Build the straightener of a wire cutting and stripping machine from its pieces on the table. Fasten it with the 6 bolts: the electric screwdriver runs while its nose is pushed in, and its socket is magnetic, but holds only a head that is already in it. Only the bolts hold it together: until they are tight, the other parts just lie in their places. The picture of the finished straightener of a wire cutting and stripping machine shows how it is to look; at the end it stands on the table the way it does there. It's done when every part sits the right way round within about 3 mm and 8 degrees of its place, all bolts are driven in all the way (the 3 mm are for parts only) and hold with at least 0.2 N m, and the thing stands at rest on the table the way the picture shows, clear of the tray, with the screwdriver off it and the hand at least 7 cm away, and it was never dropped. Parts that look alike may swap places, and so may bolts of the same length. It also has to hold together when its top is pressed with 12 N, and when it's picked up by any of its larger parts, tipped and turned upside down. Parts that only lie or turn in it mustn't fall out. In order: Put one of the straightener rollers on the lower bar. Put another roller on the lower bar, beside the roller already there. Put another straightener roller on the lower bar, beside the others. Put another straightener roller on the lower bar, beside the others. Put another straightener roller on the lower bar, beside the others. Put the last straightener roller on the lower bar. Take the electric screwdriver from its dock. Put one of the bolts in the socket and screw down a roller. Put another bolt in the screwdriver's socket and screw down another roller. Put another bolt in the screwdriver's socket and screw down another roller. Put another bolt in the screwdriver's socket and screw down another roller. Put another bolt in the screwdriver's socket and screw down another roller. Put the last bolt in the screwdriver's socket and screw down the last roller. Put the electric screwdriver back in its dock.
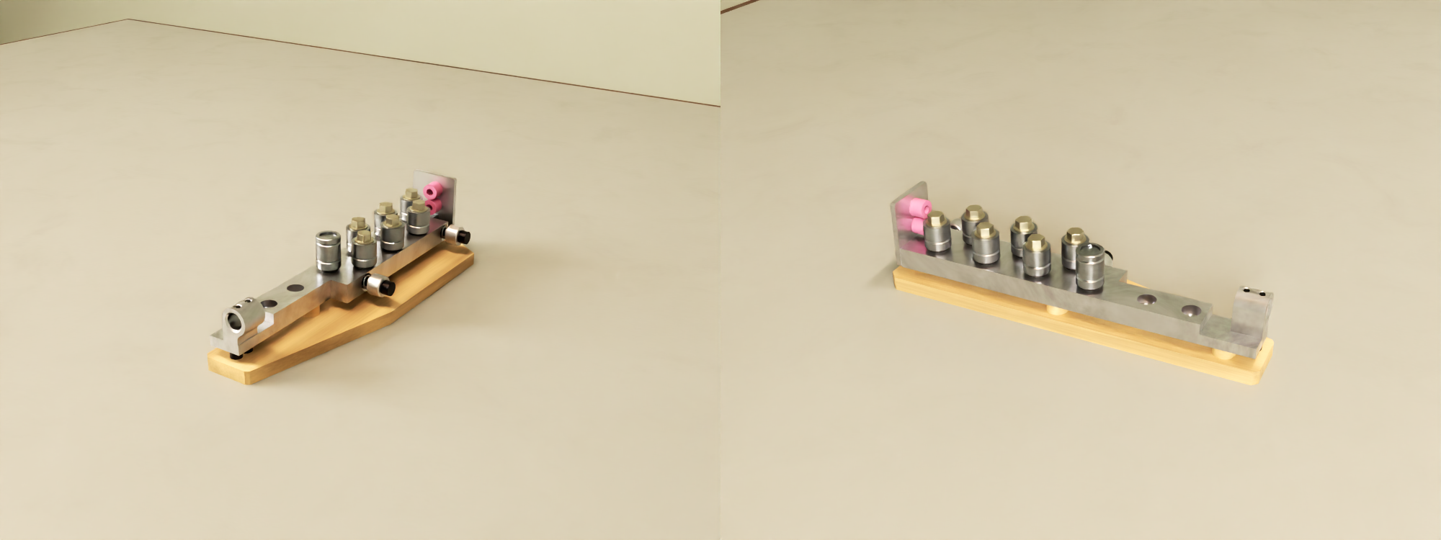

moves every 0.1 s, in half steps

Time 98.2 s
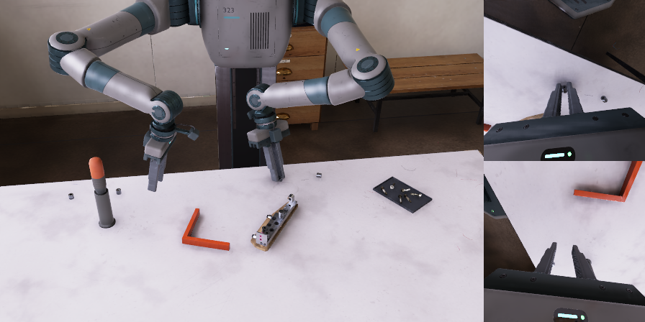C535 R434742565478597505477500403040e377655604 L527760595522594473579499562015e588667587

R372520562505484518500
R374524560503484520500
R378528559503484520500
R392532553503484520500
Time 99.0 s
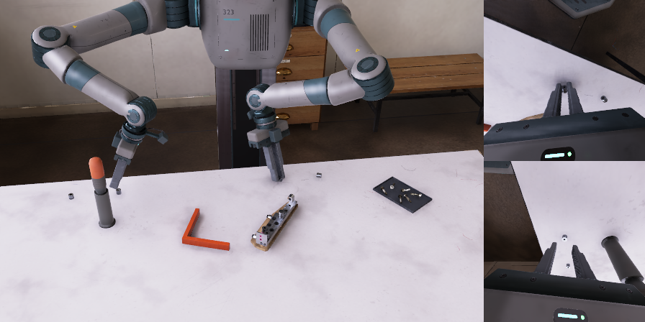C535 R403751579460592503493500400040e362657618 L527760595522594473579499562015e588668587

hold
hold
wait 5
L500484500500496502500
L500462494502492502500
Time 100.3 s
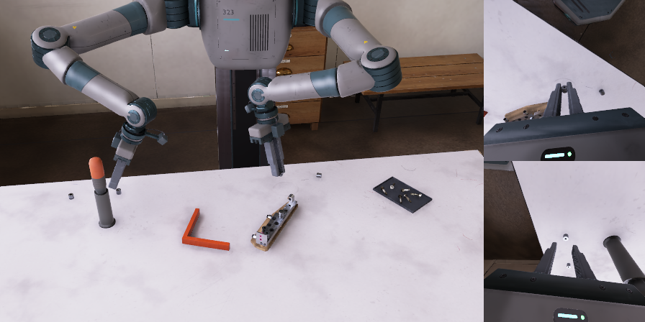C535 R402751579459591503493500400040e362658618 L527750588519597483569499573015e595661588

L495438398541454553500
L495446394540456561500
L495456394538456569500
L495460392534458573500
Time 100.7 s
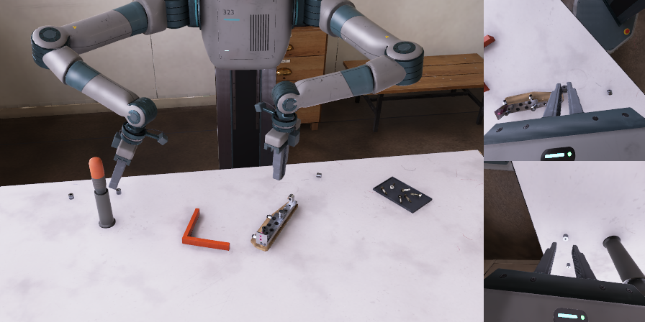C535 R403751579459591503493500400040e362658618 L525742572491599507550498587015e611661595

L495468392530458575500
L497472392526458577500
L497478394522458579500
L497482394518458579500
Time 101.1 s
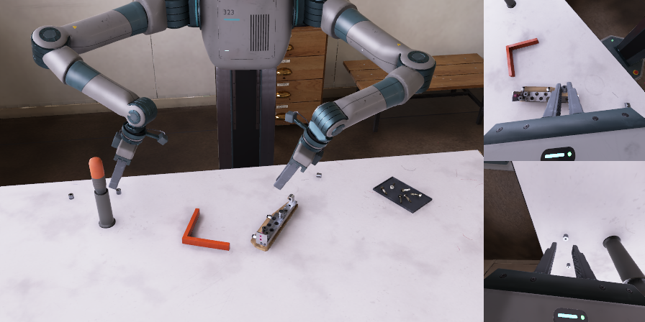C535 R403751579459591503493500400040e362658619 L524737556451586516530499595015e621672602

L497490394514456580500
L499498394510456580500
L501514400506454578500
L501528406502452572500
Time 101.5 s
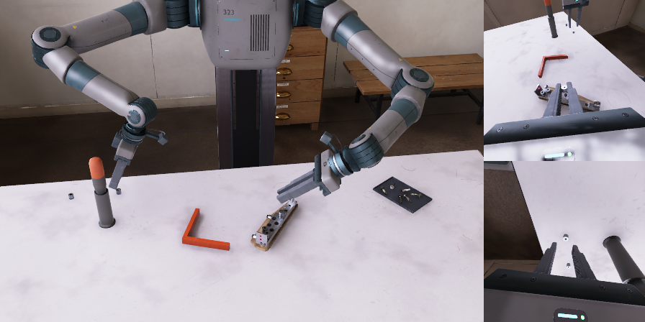C535 R403751579459591503493500400040e362658619 L524736539418557506508500600015e623689608

L502544428498458554500
L501552454497466536500
L499544478497478518500
hold
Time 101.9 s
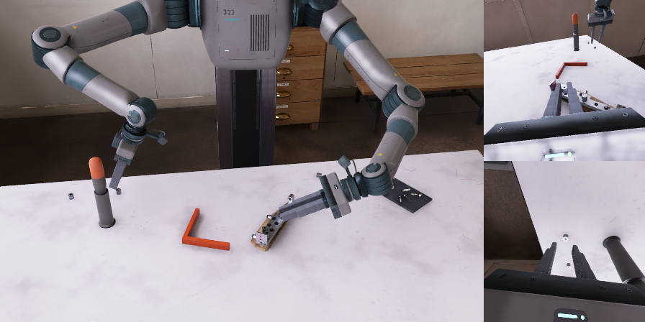C535 R403751579459591503493500400040e362658619 L525743529407535489488500599015e621703615

hold
hold
hold
hold
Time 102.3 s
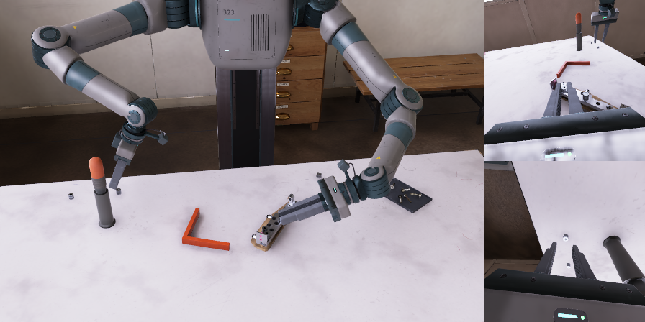C535 R403751579459591503493500400040e362658618 L525744529407534487486500599015e620705616

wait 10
L488498500
L472500499e480500485
L462506499
L464516499
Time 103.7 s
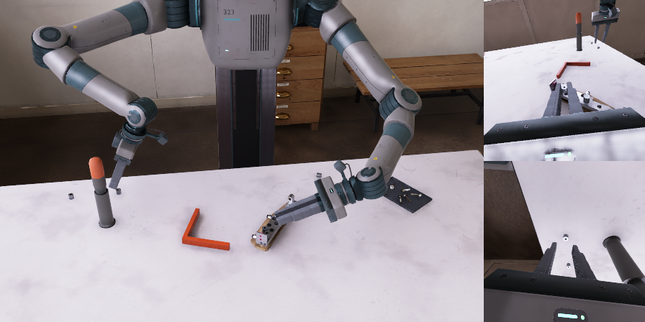C535 R403751579459591503493500400040e362658618 L521745529407534487486500599015e619705614

L474522499
L484524502
L494522502
L498518502
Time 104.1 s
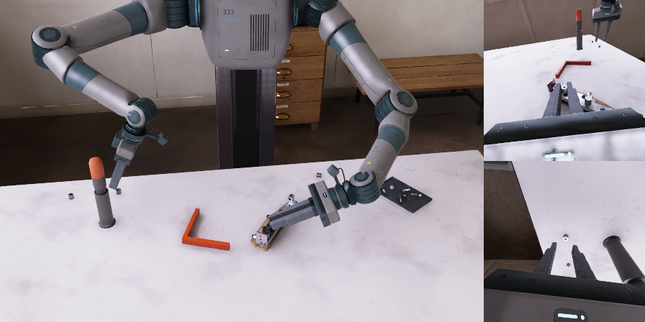C535 R403751579459591503493500400040e362658618 L518748529407534487486500599015e616707614

R500498502 L500514502
L500510502
L500508502
L500506502
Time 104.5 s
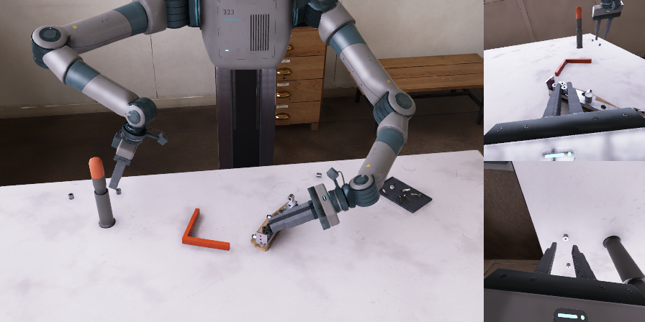C535 R403751579459591503493500400040e362658619 L518751528407534487486500599015e615708614

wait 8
L500500502
L500502502
hold
hold
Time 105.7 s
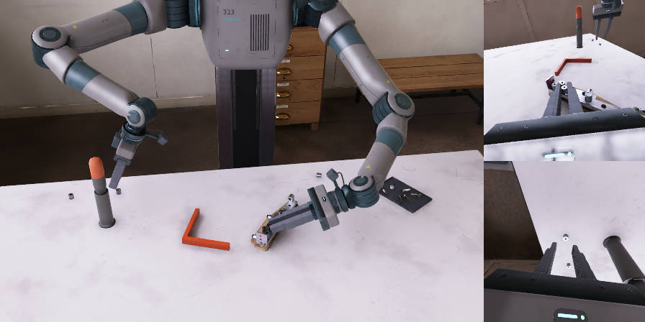C535 R403751579459591503493500400040e362658618 L518751528407534487486500599015e614709614

L500502502500500500500
hold
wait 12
L500502502500500500505
hold
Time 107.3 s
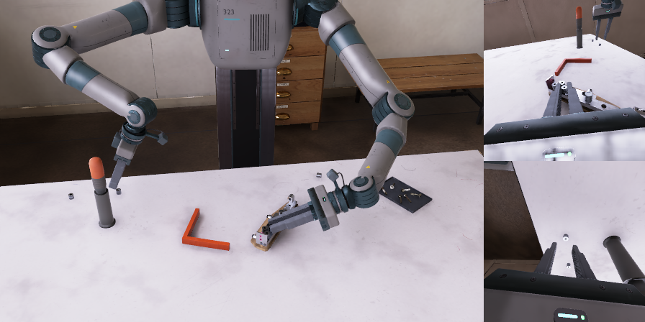C535 R403751579459591503493500400040e362658618 L518751528407534487486500599016e614709614

hold
L500498502
hold
hold
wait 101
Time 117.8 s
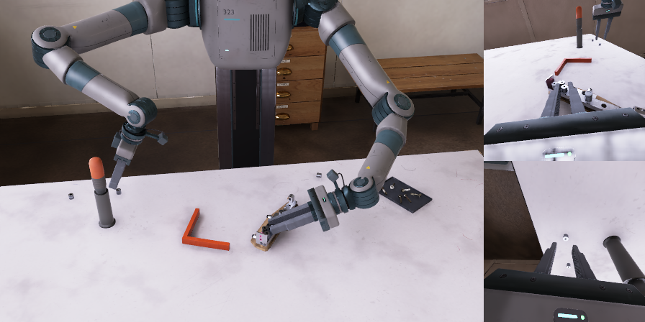C535 R402751579459591503493500400040e362658619 L518752528407534487486500599020e614709614

R500500502500500496486 L500490502
R500506502500500484500 L500468502
R500512502499500468500 L502448504500494496500
R498516502497500454500 L506438510502478486500
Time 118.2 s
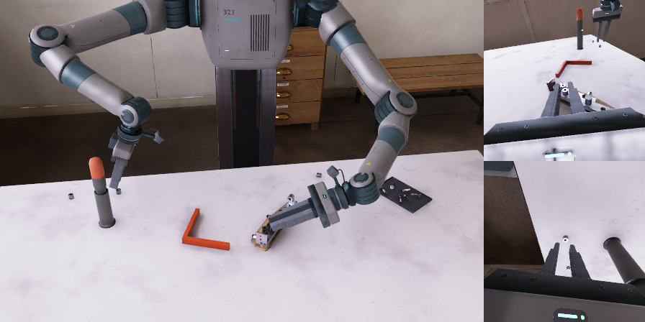C535 R403752579468595503493501400026e359658621 L518747528407535486485500599020e616707614

R498518502496500444500 L509438518505464476500
R500514500496500446500 L511446524507458474500e590384505
R500510500495500456500 L511460526507464478500
R500506498495500466500 L511474524509472480500
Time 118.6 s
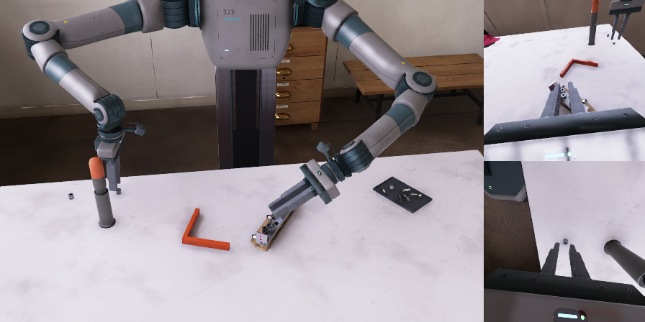C535 R402755579494600501494501400026e350659635 L519740531418548469465500594020e629692615

R502506498497500472500 L511484522509476482500
R502506500497500474500 L511486520509478482500
R502506500499500476500 L511488522511480482500
R500504502497500476500 L511488524511480482500
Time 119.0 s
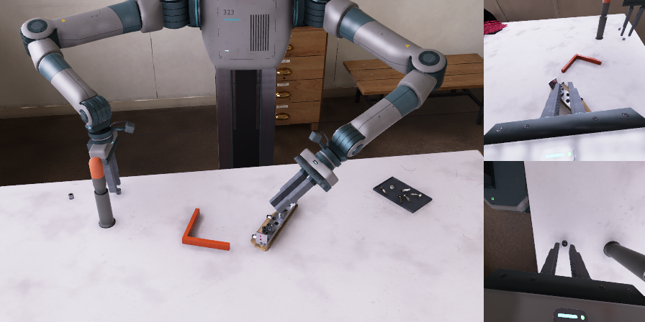C535 R402756579508600500494501400026e347660641 L521738534427557462455500589020e632674611

R500506500499500480500 L513490530515476478500
R500508502498500486500 L515490534519470473500
R502508502498500490500 L519488537521464469500
R502510500 L525488539525456465520
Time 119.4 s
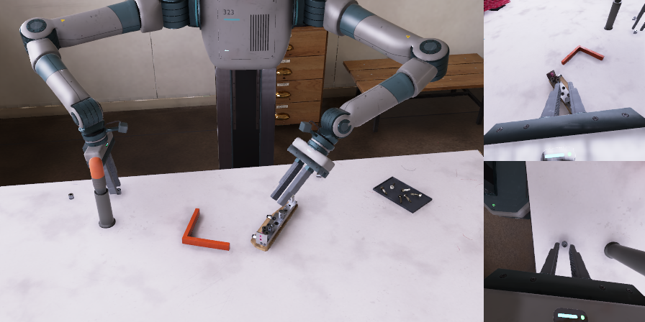C535 R402757579516599499494500400026e345661645 L523738540442570459442499581020e632665609

R502510502 L529488547533448461500
R502512502500500498500 L534490559541440457500
R502512502 L538492567549434457500
L544496575555430460500e424444444
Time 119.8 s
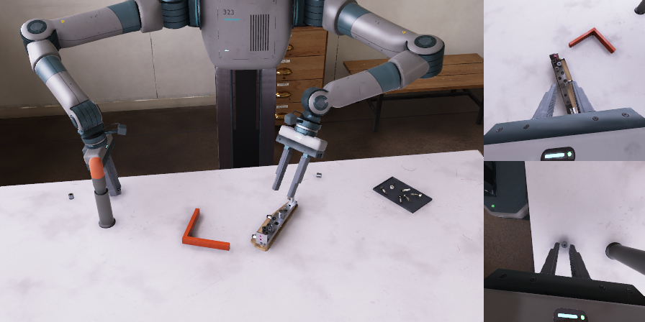C535 R402760579517599499494500400026e345662645 L528737548471588463419498559040e626660604

L546500581557428466500
R502500502500500500487 L548504587557428472500
L549506589557426478500
L549510593554424486500e478492487
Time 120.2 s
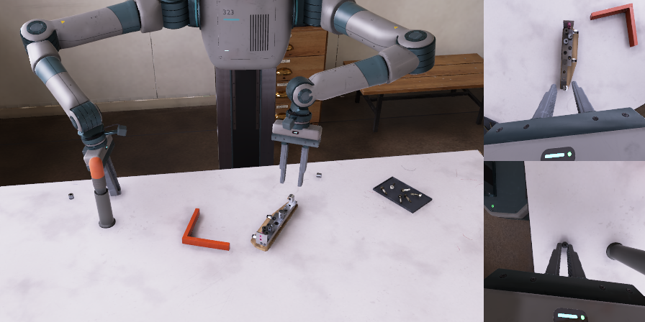C535 R402760579517599499494501400015e345662645 L535737560495599484403499524040e618654598

L547512595550422491500
L547514597542420497500
L549518599534418501500
L551522597526416505500
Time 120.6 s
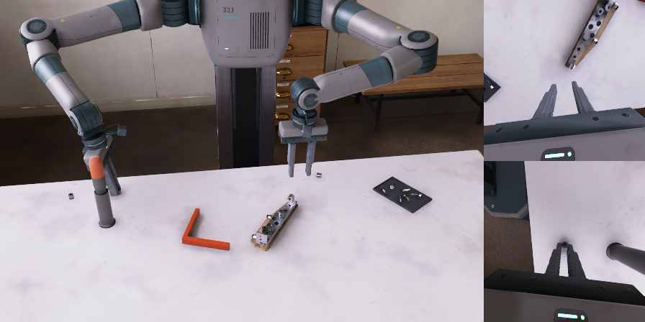C535 R402760579517598500494501400015e346661644 L542740575498600504402499481040e620655600

L551524597522414507500e575524552
Re500506498 L551528595518412509500
L549530593518412511500
L546530587516412510500
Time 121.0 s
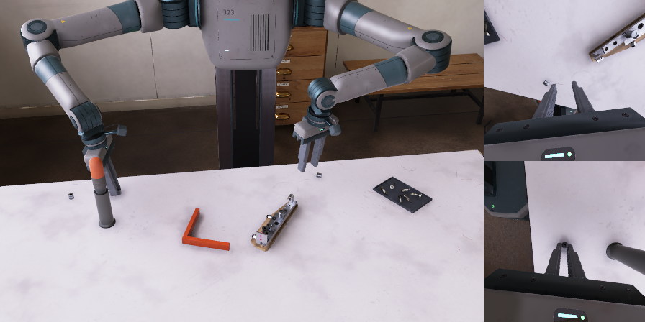C535 R402760579517598499494501400015e345662645 L550744589490599511421499439040e632659609

L542536581514414512500
L534536567512420512500
L525532551508430510500
L515526532506448506500
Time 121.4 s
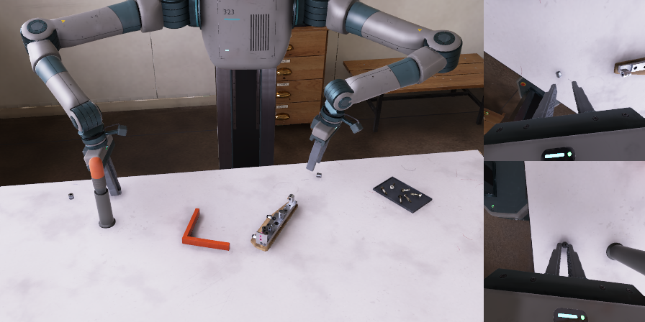C535 R403760579517599500494501400015e345662644 L555750599479597510453499412040e644664621

hold
L504508508502484502500
hold
hold
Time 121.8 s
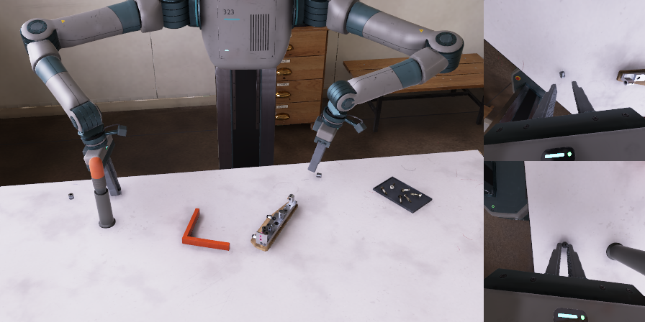C535 R402760579517599500494501400015e346662644 L555751600477597509462500408040e647666625

L502498502500500500500
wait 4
R500496502
R502480502
R504456502500502500500
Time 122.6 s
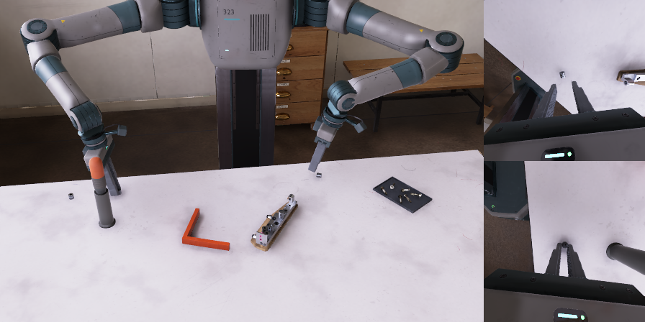C535 R402760579517599500494501400015e345662644 L555751600477597509462500408040e647666625

R514422496500504500500
R530396493500506500500
R552382483500508500500
R573384478500510500500e519462459
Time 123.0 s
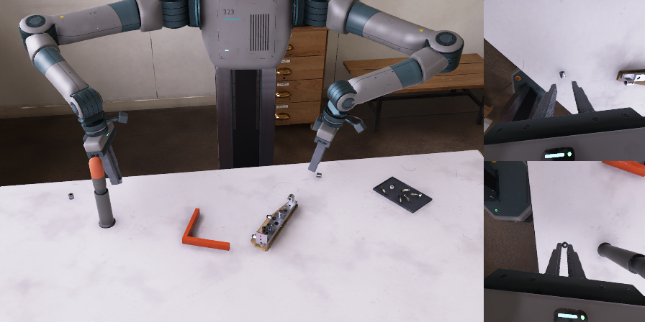C535 R406746578517598499491500400015e345658645 L555751600477597509462500408040e647666625

R593392471500510500500
R609404465500512500500
R619416461500512500500
R627426458500512500500e565468400
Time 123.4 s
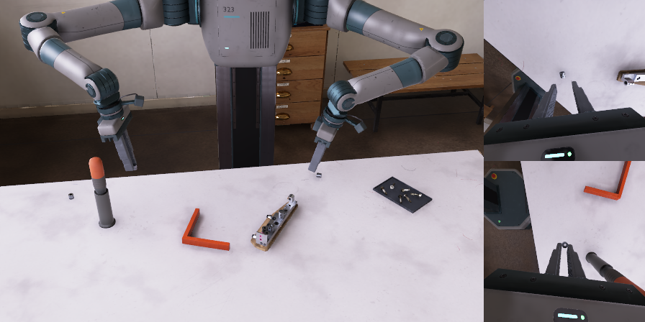C535 R421731572517599498485500401015e350653634 L555751600477597509462500408040e647665625

R631434456500512500500 L500498502
R633442454500512500500
R637450454500512500500
R639460454500512500500e599472397
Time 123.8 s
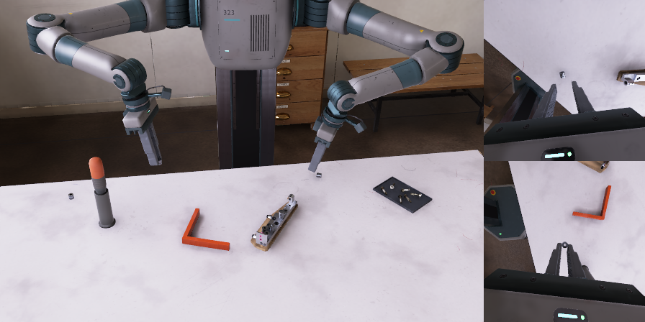C535 R441722565517599497479501402015e362648619 L555751600477597509462500408040e647666625

R641468454500512500500 Le498494496
R641474454498512500500
R641480454498512500500
R643486454498512498500
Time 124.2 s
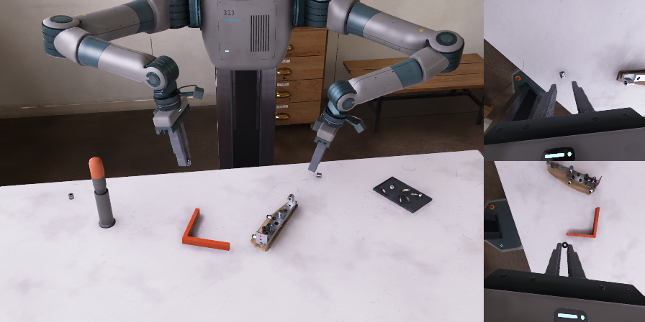C535 R463718557516599496472501404015e378644604 L555751600477597509462500408040e647665625

R643494454498512498500
R643502454498512498500
R643512452498512500500
R641520452498512500500e640510440
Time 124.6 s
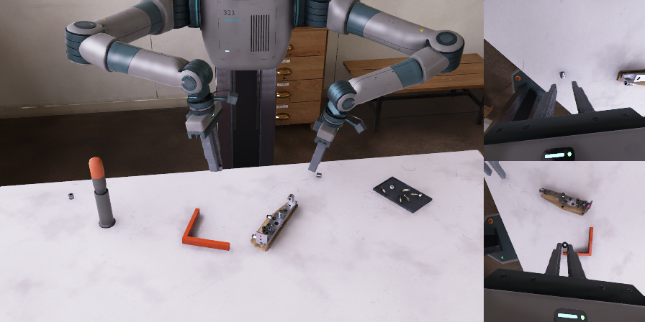C535 R485718550516599495466501406015e398644592 L555751600477597509462500408040e647665625

R639530454498512500500
R635540456498512498500
R629558460498514498500
R619574461498514498500
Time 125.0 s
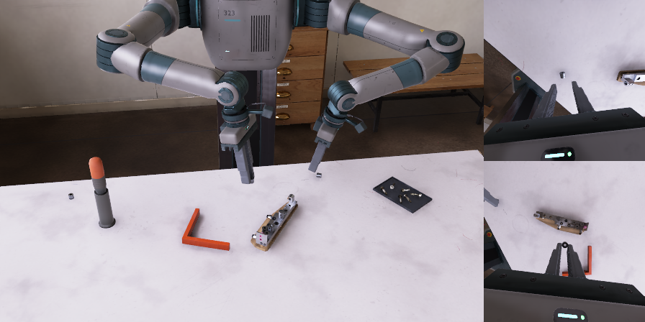C535 R506724543515599494460501408015e419647584 L556751600477597509462500408040e647665625

R599592467498512498500
R577604474498510498500
R548602483498508500500
R524588491498506500500
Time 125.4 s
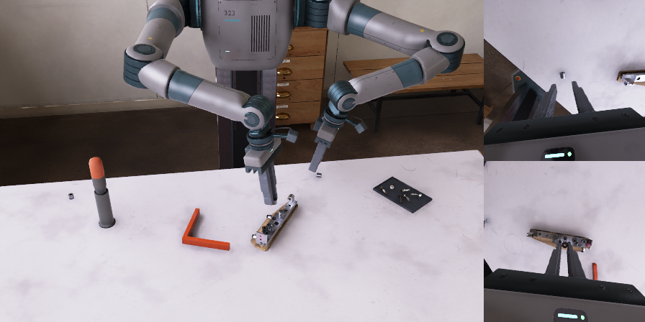C535 R520738538515599494455501411015e435657582 L556751600477597509462500408040e647665625

R508560496
hold
R498514500
hold
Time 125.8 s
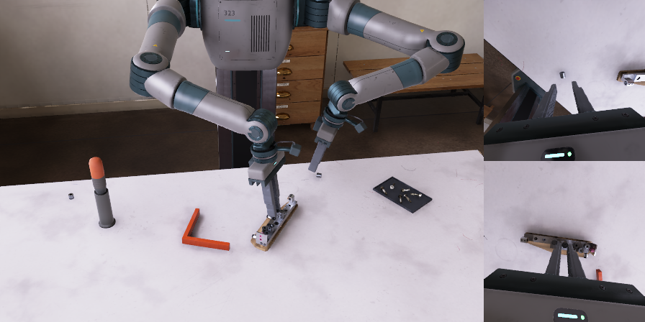C535 R521746537515599493453501411015e437662582 L556751600477597509462500408040e647665625

hold
hold
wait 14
R498500502
R498510502
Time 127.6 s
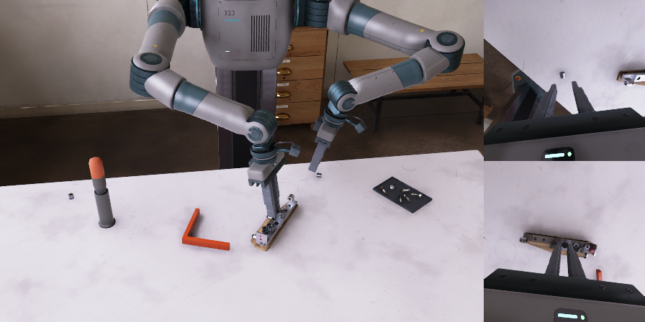C535 R521746537515599493453500411015e437662582 L556751600477597509462500408040e647665625

R498520500
R498526500
R498526500
R498520502
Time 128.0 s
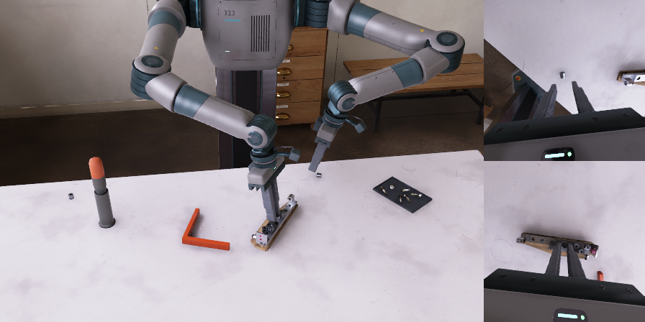C535 R521750537515599493453500412015e438664582 L556751600477597509462500408040e647665625

R500516502
R500512502
R500510502
R498506502
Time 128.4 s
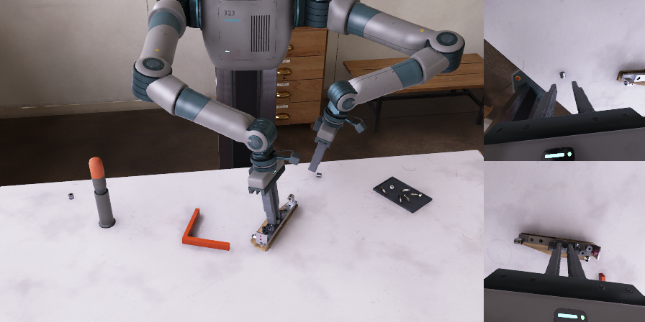C535 R521753537515599493453500411015e438666582 L556751600477597509462500408040e647665625

R498504502
hold
hold
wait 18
R498500502500498500505
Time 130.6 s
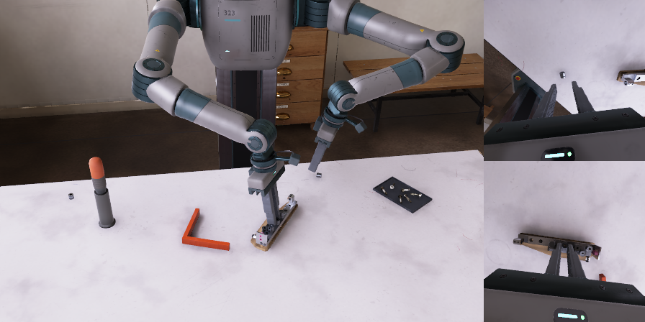C535 R521753537515599492453500411015e438666582 L556751600477597509462500408040e647665625

hold
hold
hold
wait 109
R498492502 L500500502500498502486
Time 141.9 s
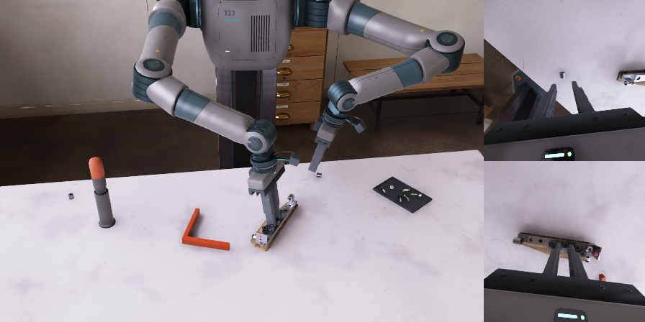C535 R521753537515599493454500411020e438666582 L556751600477597509462500408040e647665625

R498472502 L508508498504494512500
R496444502500504500500 L516518496509488522500
R492406504500512500500 L522526493513482536500
R482378505500520500500e480420497 L524528493513480540500
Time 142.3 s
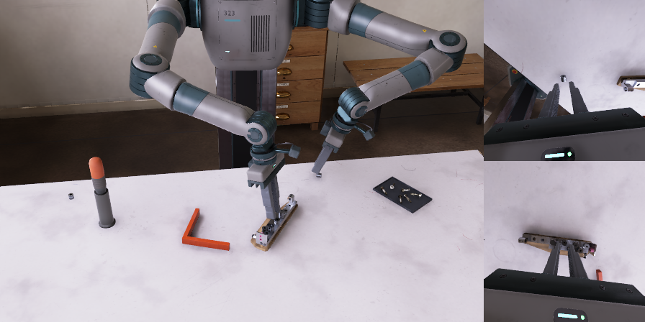C535 R521745537515599492451500413020e437662582 L558754599465593512467500405026e651667630

R466362511502530502500 L520526493509482536500e534524561
R448360515502536504500 L514522494505488524500
R427368520504542504500e446412510 L506522498
R411378522506548506500 L500516498
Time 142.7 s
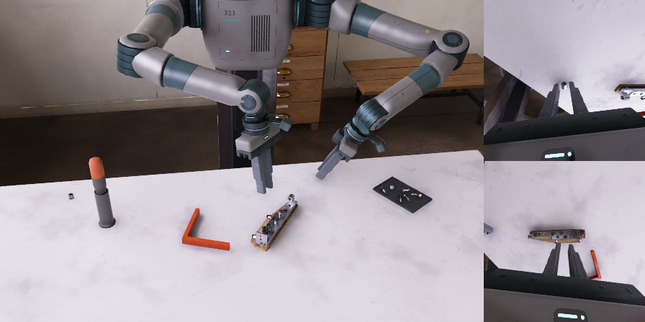C535 R513724538512599490436500423020e430649582 L560758598452587513473500404026e655670638

R397392527506550506500 L498512500
R387406531508552506520 L498510502
R377420535508554506500
R369432536510556506500 L498502502500500500487
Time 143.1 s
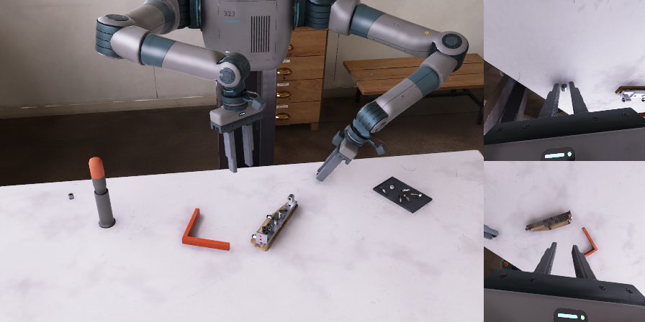C535 R497710542506599491417500444040e417637586 L560760598452587513474500404025e655672639

R363446536510556504500
R361456536510556504500
R357466536510556504500
R355472538510556504500e397480549
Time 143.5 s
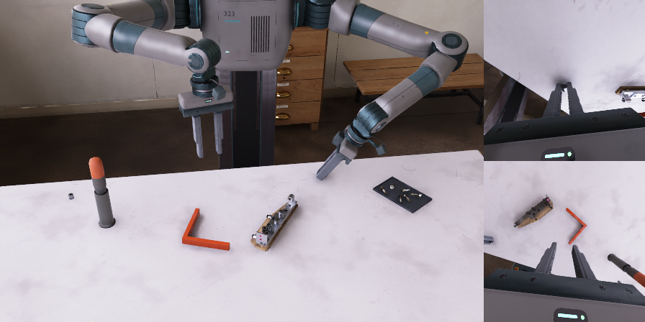C535 R475703547502600494404500471040e401632593 L560760598452587513474500404015e655672639

R355480538510556502500
R355486538512554502500
R355494538514554500500
R355500538516554500500
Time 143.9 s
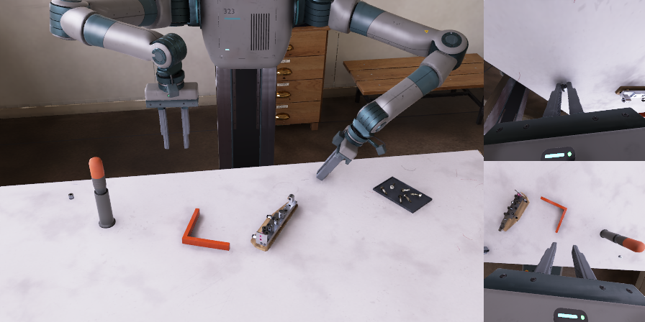C535 R453701553501600500400501500040e385630601 L560760598452587513474500404015e655671638

R355508538516554500500e410514565
R355514538518554499500
R357520540518554497500
R357524540518554497500
